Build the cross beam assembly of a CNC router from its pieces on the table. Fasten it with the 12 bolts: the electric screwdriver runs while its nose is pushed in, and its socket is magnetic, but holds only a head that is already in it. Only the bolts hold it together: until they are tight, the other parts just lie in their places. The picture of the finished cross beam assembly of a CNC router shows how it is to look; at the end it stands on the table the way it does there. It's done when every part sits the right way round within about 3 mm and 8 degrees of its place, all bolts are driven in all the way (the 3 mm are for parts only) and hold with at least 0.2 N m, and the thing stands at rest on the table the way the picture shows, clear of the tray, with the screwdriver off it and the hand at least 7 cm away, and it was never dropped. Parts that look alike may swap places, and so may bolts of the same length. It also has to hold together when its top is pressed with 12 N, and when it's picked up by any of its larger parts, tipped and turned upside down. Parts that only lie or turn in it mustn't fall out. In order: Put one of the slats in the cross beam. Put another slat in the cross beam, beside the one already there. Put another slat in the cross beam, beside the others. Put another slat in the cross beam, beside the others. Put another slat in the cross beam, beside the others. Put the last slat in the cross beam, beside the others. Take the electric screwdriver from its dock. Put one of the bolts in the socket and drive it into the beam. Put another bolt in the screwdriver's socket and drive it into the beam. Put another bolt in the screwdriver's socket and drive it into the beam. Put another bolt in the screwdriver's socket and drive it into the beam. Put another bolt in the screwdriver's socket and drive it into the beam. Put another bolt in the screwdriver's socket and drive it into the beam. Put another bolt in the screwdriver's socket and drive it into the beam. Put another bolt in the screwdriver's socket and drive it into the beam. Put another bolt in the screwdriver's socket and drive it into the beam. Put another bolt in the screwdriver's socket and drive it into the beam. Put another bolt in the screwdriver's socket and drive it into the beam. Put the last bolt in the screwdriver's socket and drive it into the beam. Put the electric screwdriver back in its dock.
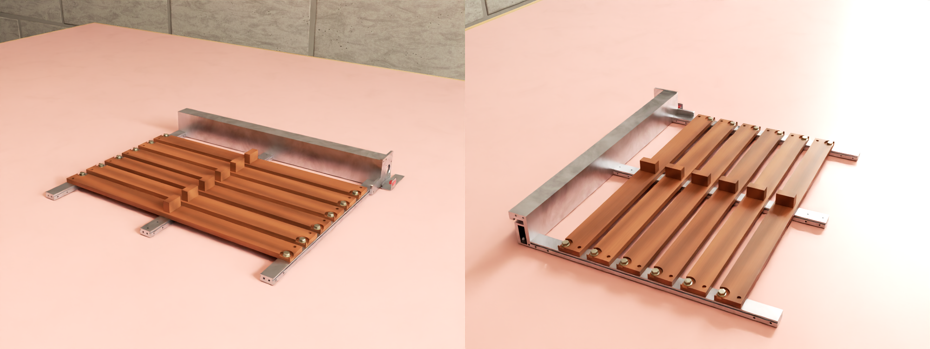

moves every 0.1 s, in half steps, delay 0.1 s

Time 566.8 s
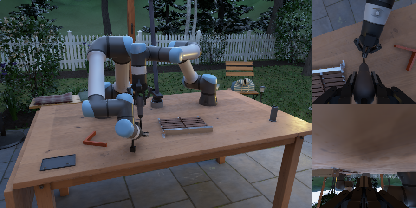C519 R482645537517551584402500519001 L481602540502600496400501496034

L500496500499476502500
L500498500499508502500
L500498500500536500500
L498498499500544500500
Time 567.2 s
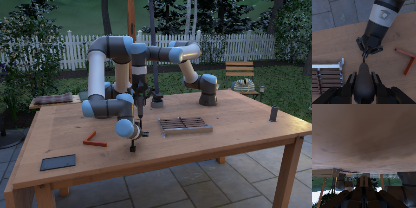C519 R482645537517551584402500519001 L482602540501600496401501488034

L498498499498530501500
R500500500 L500498500500500500500
hold
hold
